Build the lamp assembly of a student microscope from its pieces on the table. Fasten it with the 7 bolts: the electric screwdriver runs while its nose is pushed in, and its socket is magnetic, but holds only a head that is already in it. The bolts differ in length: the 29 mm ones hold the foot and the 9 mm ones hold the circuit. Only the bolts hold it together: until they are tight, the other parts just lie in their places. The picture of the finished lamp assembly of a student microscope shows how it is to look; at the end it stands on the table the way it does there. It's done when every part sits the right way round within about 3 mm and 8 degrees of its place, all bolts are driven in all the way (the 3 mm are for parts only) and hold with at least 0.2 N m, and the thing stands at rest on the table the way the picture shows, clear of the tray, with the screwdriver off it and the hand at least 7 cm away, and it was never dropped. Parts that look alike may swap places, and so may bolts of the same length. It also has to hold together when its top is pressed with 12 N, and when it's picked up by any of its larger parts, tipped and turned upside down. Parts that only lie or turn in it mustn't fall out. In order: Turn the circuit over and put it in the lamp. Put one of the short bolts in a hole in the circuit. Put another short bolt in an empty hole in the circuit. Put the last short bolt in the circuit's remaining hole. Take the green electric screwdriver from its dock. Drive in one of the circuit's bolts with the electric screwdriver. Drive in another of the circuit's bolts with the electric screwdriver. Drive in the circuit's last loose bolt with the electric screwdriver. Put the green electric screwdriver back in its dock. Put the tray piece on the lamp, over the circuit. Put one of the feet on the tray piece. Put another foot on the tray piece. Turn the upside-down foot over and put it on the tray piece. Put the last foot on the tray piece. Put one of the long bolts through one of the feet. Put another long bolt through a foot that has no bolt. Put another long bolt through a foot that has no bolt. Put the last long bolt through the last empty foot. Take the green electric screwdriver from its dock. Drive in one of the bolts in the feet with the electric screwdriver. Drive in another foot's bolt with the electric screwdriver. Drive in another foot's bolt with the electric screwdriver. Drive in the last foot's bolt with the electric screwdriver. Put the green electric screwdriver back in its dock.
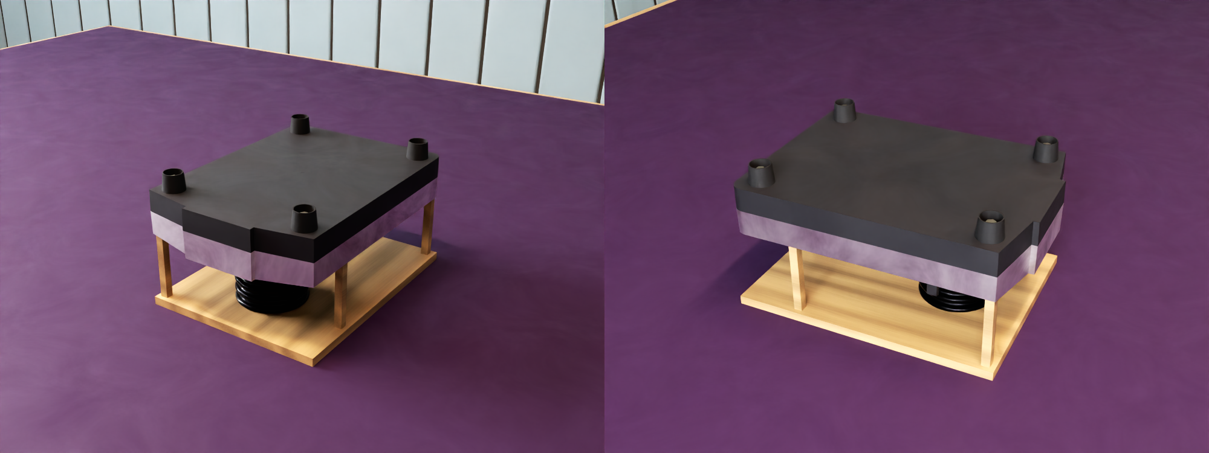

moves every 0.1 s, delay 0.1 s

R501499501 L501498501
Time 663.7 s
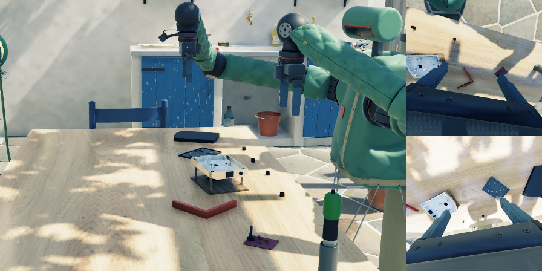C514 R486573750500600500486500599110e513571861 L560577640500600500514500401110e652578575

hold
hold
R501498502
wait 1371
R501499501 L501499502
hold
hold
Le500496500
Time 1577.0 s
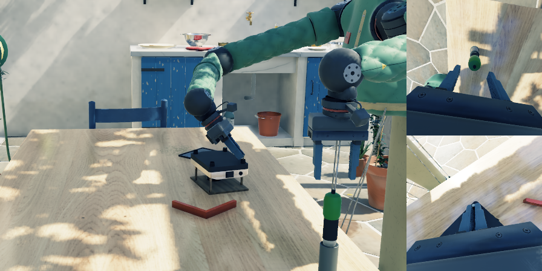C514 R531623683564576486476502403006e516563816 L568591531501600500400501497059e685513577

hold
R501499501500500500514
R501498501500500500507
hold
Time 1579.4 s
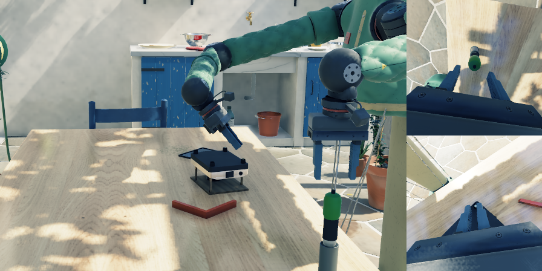C514 R529615684564576486476502403013e515559817 L568591531501600500400501497059e685514577

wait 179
R501498502
R500496506500500502500
R499494512499499505500
R498492521498498509500
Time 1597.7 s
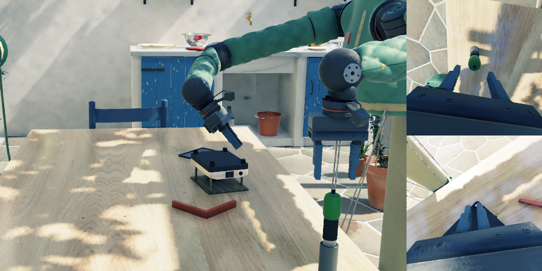C514 R529615685563577486476502403013e514558818 L568591530501600500400501497059e685514577

R496490529497498512500e493481524
R495488535497498514500
R495490538497497515497
R494492539497497517500e496479534
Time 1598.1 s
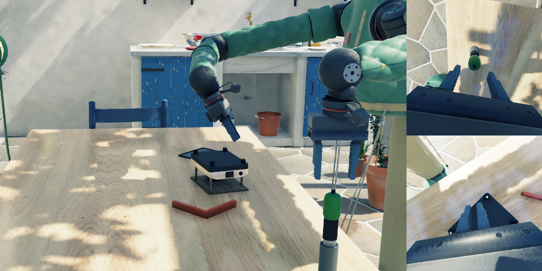C514 R528611696549586485479495402013e512550831 L568591531501600500400501497059e685514577

R494494538497497517500
R495497539497497516500
R495500540498497516500e501484533
R494502539499497516500
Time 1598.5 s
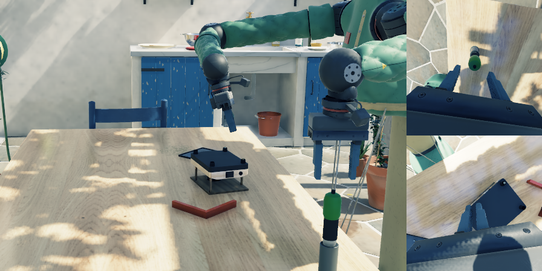C514 R526609713526595483486486402010e511541849 L568591531501600500400501497059e685514577

R493503539499497516500
R495506540499496516500e504489529
R495506538500496516500 Le491506498
R494507538500497517500
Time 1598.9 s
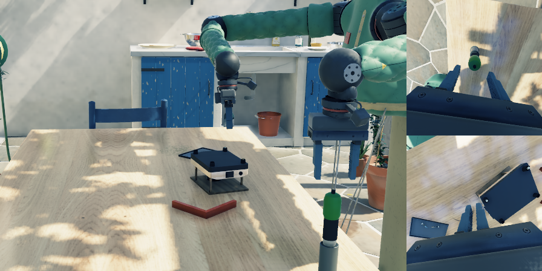C514 R523612731503598482495482402010e514534865 L568591531501600500400501497059e685514577

R494508539500497517500
R495512540500497517500
R494511540501497517500
R494513540502497516500
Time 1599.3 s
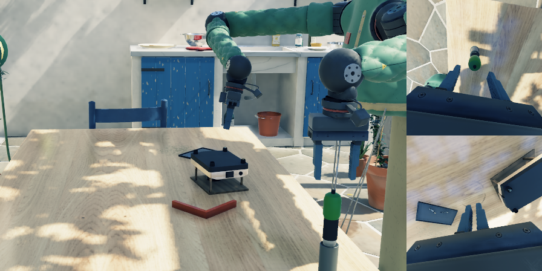C514 R521616747478596482504483402010e518532879 L568591531501600500400501497059e684514577

R494515540502497517500
R494518540502497517500
R495519539503497516500
R495523540503498517500
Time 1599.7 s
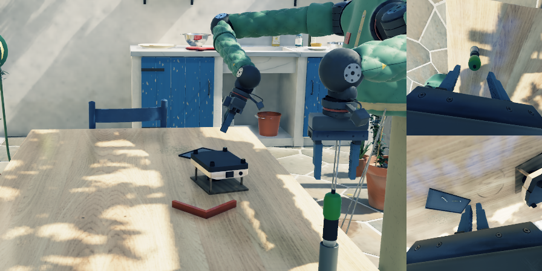C514 R518623765456588484513488402010e524535892 L568591531501600500400501497059e684514577

R495524538502498516500
R496523534502498514500
R497521529502498513500e511514513
R499516520502499509500
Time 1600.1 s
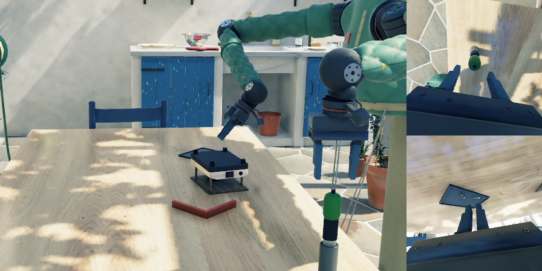C514 R516634781437577486518496402010e532542903 L568591531501600500400501497059e684514577

R499508512501500505500
R500504506
hold
hold
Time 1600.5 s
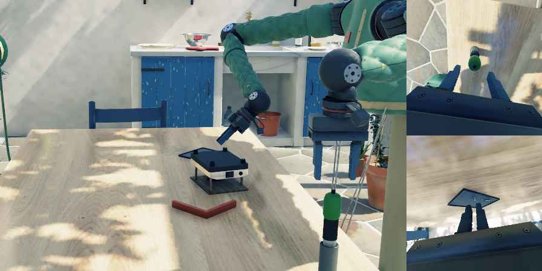C514 R516639787431571486519500402010e535545906 L568591531501600500400501497059e684513577

hold
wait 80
R500500501
R498502501
R495504500
